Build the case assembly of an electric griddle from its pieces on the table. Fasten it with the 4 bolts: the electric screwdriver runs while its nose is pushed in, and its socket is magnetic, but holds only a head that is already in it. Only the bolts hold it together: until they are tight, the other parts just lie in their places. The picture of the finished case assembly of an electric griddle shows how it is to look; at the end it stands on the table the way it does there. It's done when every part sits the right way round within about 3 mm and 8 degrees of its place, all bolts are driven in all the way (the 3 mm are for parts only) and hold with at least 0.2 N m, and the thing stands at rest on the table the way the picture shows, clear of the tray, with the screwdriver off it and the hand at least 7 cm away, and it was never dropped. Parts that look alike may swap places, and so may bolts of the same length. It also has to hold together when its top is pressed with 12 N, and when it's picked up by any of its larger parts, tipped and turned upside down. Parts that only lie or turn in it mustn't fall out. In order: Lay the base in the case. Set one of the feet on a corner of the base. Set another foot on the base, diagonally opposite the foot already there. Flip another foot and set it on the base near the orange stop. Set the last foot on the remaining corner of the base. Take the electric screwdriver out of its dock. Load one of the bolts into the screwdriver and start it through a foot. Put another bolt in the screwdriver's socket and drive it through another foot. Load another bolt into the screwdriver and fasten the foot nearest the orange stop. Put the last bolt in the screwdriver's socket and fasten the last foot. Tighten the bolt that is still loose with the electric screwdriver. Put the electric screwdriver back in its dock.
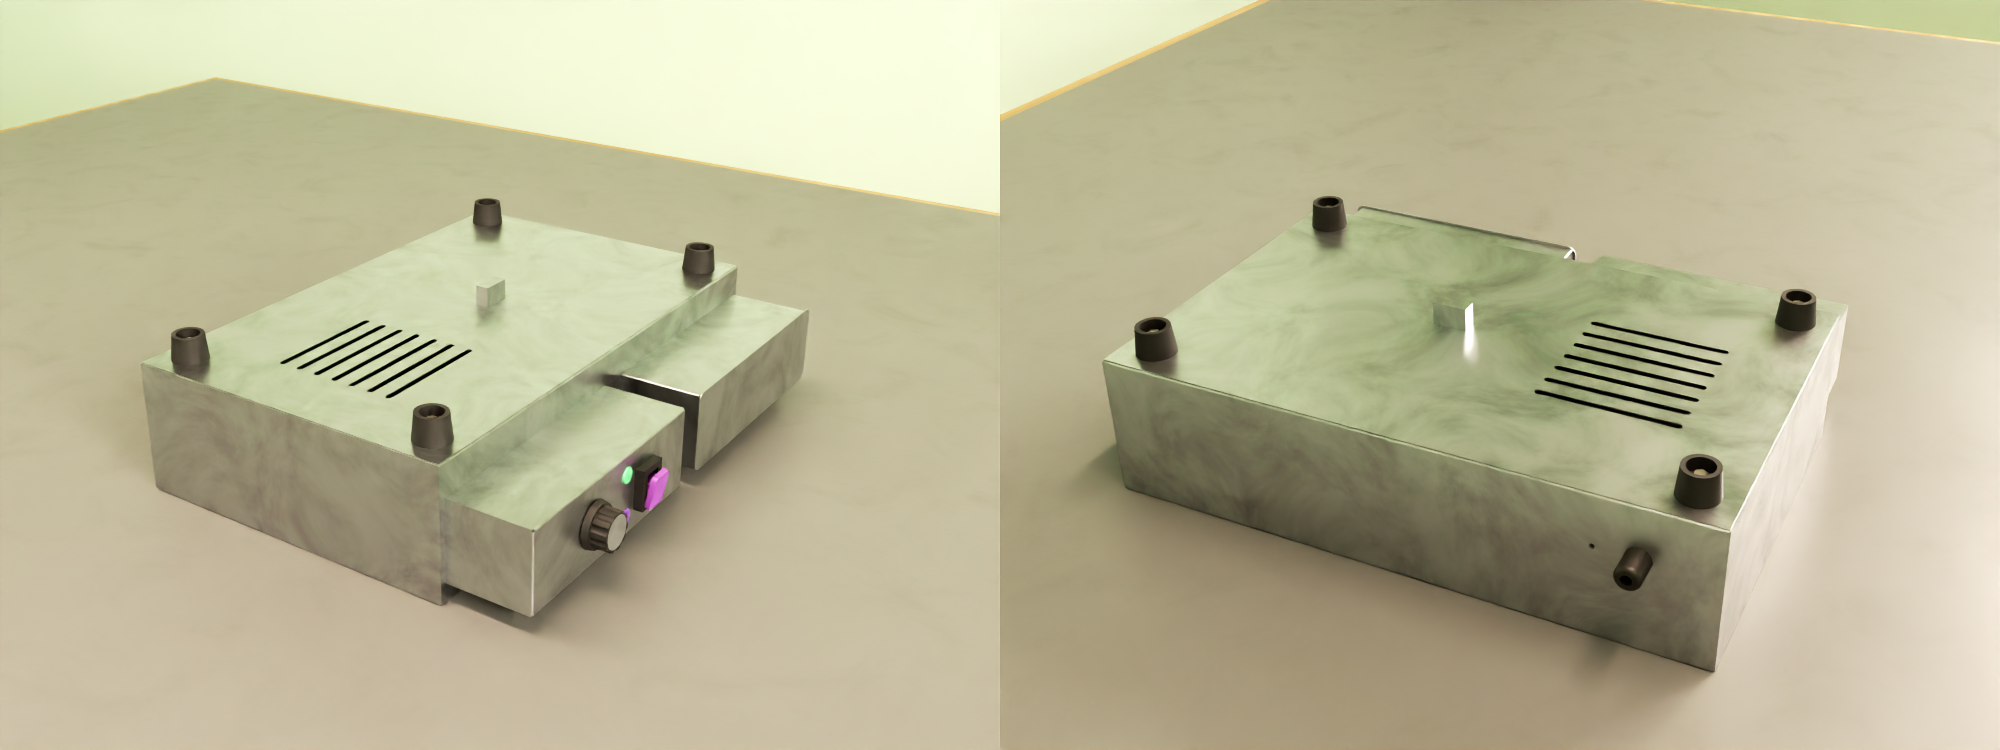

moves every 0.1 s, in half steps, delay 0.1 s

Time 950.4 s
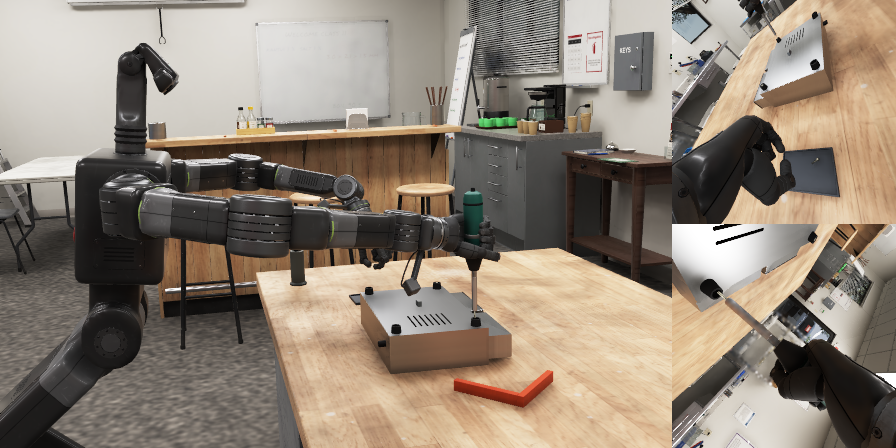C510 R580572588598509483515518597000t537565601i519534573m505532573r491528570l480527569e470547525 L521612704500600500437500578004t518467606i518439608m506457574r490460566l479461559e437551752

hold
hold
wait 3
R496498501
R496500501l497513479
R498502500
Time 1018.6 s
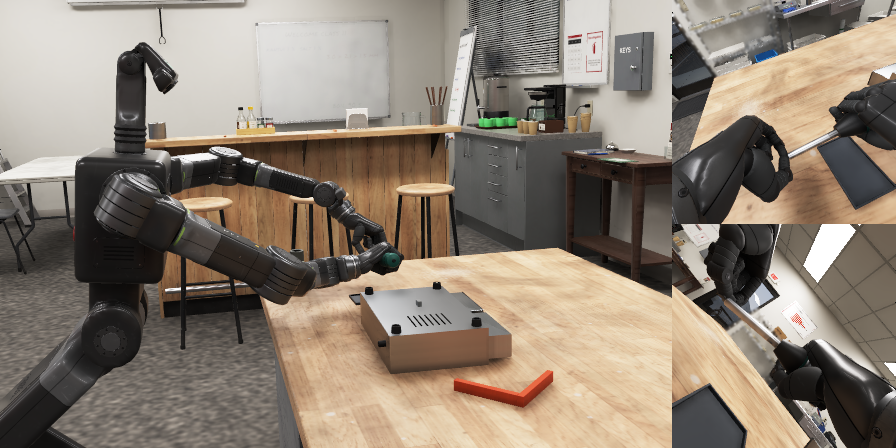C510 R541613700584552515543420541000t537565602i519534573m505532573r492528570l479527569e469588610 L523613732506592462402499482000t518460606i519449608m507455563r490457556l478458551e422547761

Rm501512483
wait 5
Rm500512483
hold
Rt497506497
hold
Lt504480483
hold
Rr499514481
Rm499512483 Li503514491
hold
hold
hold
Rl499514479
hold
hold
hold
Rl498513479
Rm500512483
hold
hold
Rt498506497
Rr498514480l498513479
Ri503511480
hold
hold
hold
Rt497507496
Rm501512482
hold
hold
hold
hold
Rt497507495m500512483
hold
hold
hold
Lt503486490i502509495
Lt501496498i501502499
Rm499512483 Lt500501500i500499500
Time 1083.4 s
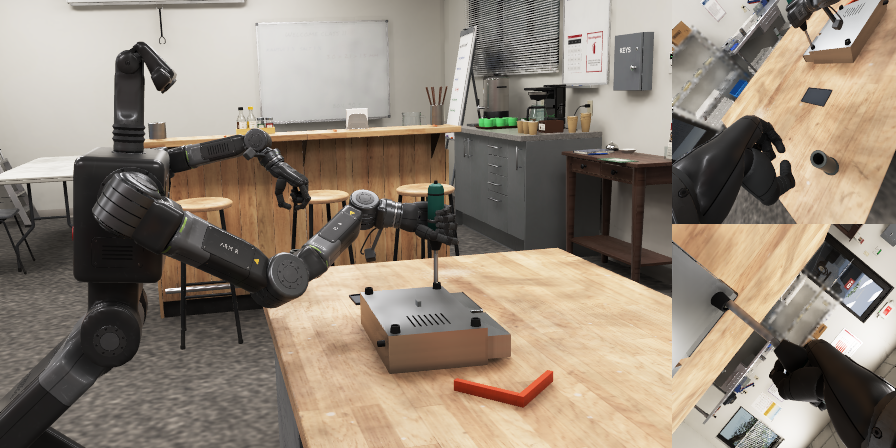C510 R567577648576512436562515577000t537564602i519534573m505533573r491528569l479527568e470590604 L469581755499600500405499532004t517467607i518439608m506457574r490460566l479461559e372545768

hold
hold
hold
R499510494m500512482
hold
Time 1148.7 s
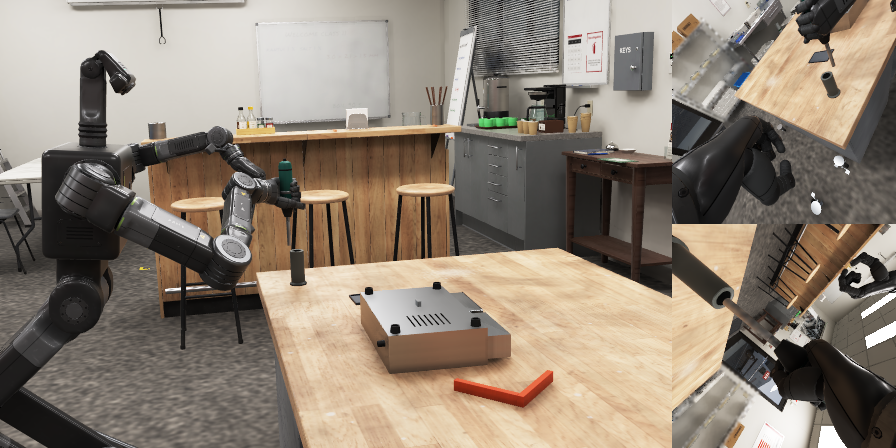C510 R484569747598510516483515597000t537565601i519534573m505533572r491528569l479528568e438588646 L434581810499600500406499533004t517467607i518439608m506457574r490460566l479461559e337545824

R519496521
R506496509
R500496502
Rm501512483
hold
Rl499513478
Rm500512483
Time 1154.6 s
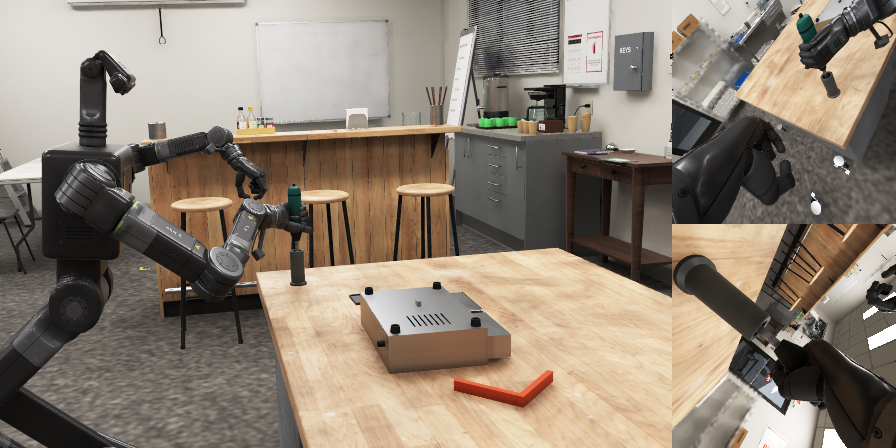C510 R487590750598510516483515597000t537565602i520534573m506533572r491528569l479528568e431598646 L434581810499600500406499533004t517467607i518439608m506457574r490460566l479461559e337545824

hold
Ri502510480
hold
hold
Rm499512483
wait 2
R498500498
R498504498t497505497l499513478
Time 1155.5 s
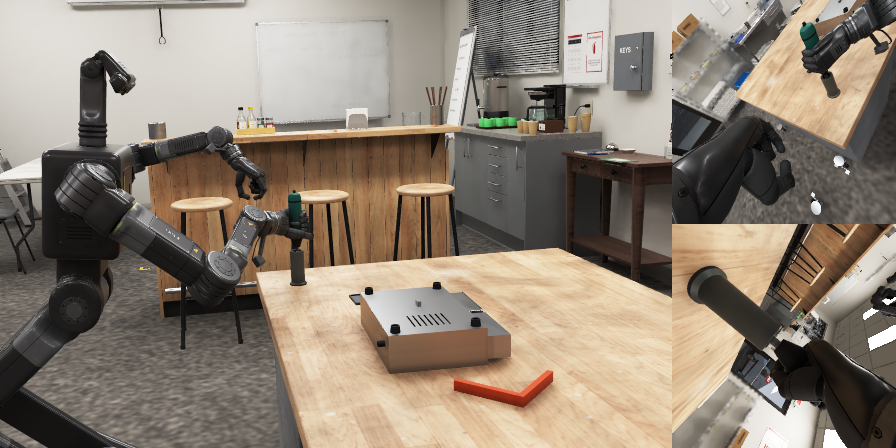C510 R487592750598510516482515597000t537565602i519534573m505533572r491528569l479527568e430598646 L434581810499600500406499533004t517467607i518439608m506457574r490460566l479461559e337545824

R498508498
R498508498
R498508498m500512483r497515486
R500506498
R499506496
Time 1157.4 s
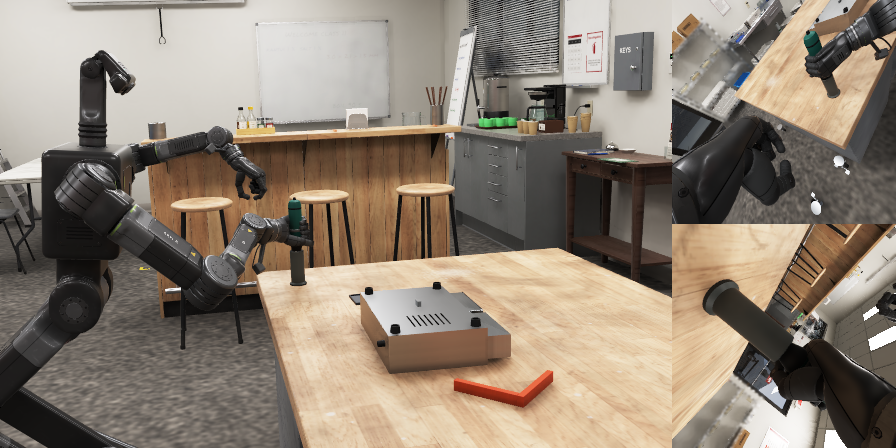C510 R486597750598509516482515597000t537564602i519535574m505534574r491529570l478529569e428600646 L434581810499600500406499533004t517467607i518439608m506457574r490460566l479461559e337545824

Rt496476519i501509533m500509520r499504504l500504495
R502498498t491449523i503537550m499535544r497521538l500507516
Rt482439514i503565541m499556546r495556551l496532536
R503498497t486455503i501557515m499559527r497566540l493561532
Rt488472496i499530499m500531507r499553512l494560513
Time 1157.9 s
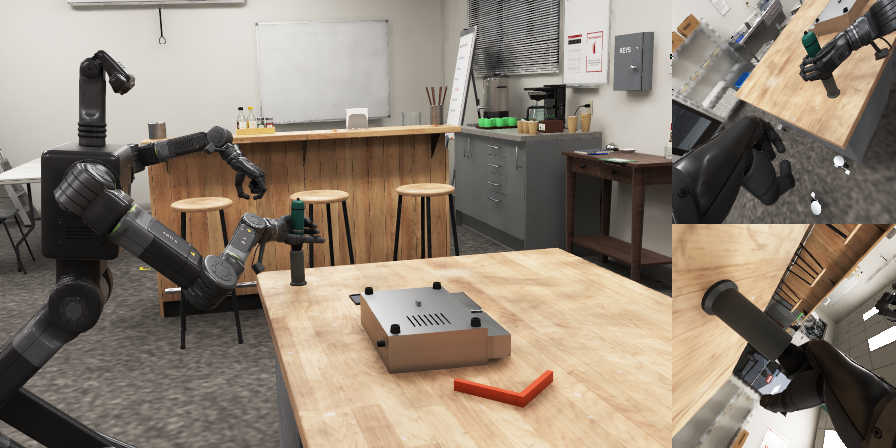C510 R486597750598509516482515597076t521501626i523595627m504588626r487580623l474564608e428600646 L434581810499600500406500533004t517467607i518439608m506457574r490460566l479461559e337545824

Rm500517499l499534498
Ri500504499m500508499r501511498l501514495
Rl501506497
Rr500502499l500506497
Ri500501500m500501500l500503498
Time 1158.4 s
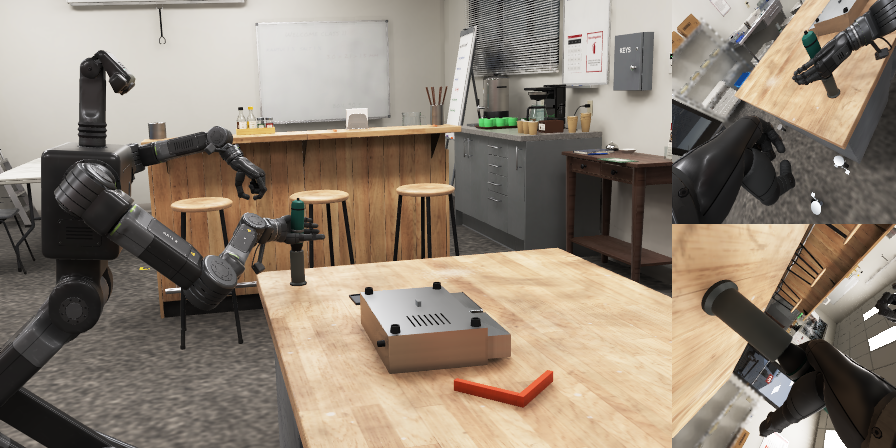C510 R486597750598510516482515597096t515488623i521605624m504606625r488607622l472604603e428600646 L434581810499600500406500533004t517467607i518439608m506457574r490460566l479461559e337545824

R495498497
R487498495
R472498494l500499501
R459496492
R447494491l500500501
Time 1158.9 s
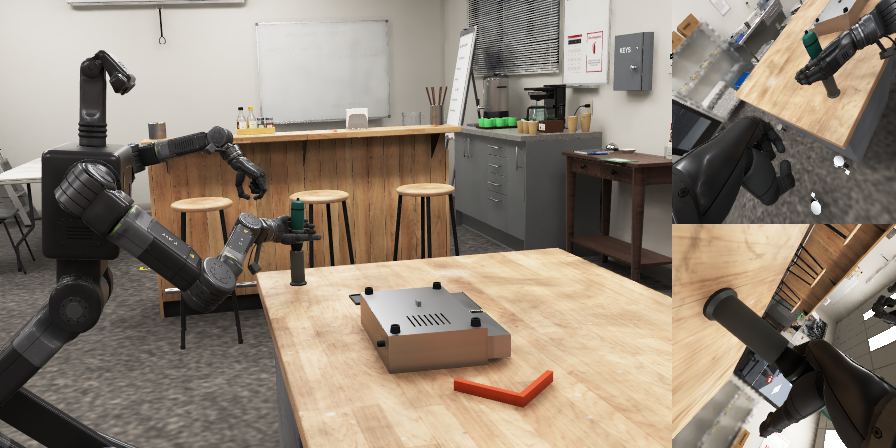C510 R481597749598510516482515597096t515488623i521604625m504606625r487607622l472603603e427602645 L434581810499600500406499533004t517467607i518439608m506457574r490460566l479461559e337545824

R440492488l500501499
R436488489
R438484489
R436474489
R437466491
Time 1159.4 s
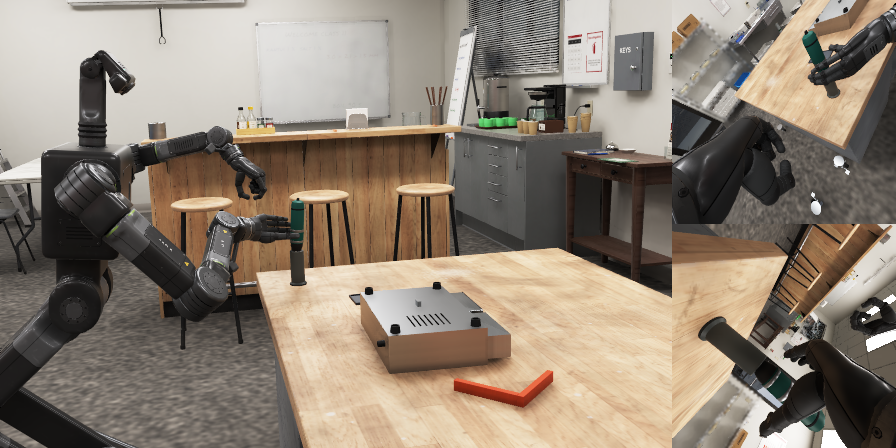C510 R466593747598510516482515597096t515488623i521604625m504606625r487607622l473601604e422607643 L434581810499600500406499533004t517467607i518439608m506457574r490460566l479461559e337545824

R445458491
R454456494
R466464495
R479474496
R491486496
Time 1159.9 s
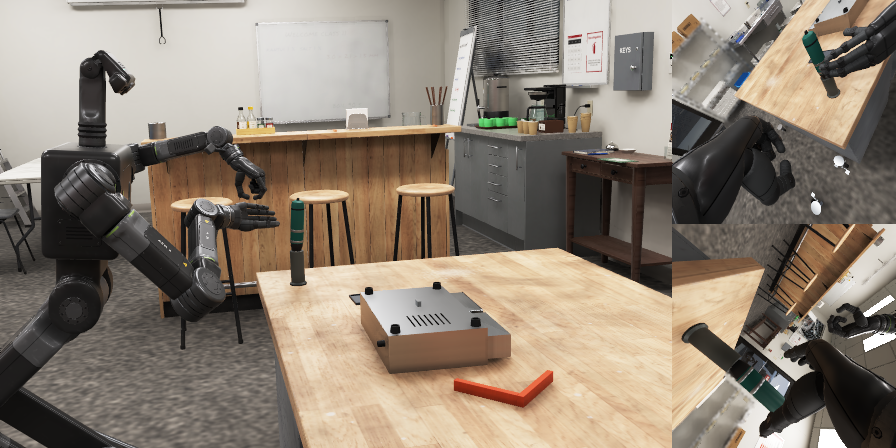C510 R455585746598510516482515597096t515488623i521604625m504606625r487607622l473601604e421607646 L434581810499600500406500533004t517467607i518439608m506457574r490460566l479461559e337545824

hold
R500498498
hold
hold
hold
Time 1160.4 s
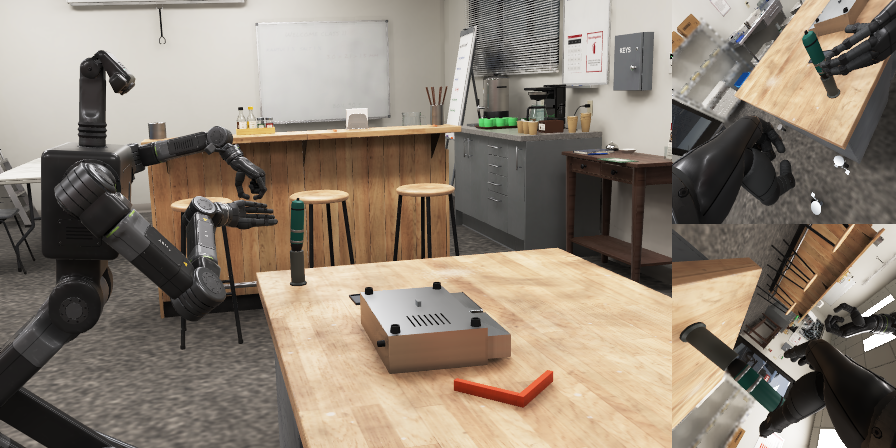C510 R455584745598510516482515597096t515488623i521604625m504606625r487607622l473601604e421607647 L434581810499600500406500533004t517467607i518439608m506457574r490460566l479461559e337545824

hold
hold
hold
hold
hold
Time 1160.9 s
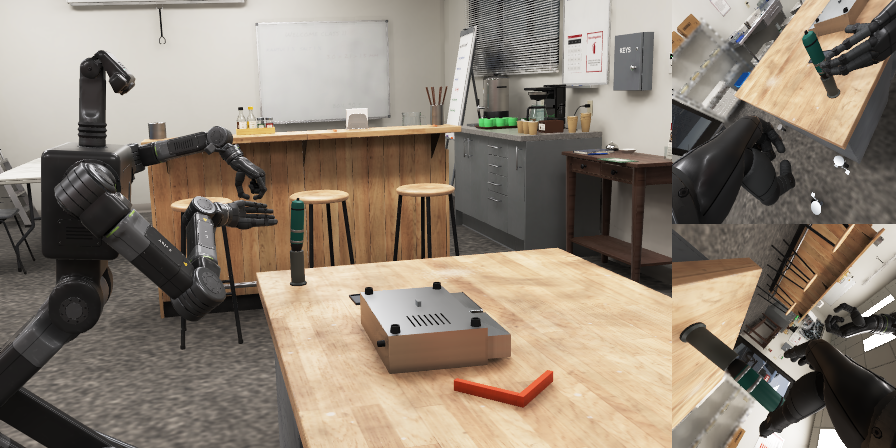C510 R455584745598510516482515597096t515488623i521604625m504606625r487607622l473601604e421607647 L434581810499600500406500533004t517467607i518439608m506457574r490460566l479461559e337545824

done
